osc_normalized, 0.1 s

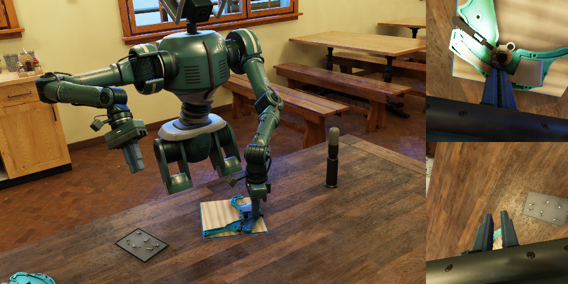R 447 -410 279, 57 0 -82, -62 -65 -44, 13. L 510 -67 31, -3 -3 -100, -91 41 2, 3. Base. Camera 1380 -658 740, -81 43 -39, 49 87 -7

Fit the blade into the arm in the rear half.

[0.000, 0.000, 0.000, 0.000, 0.000, 0.000, 0.77, 0.000, 0.000, 0.000, 0.000, 0.000, 0.000, 1.00, 0.000, 0.000, 0.000]
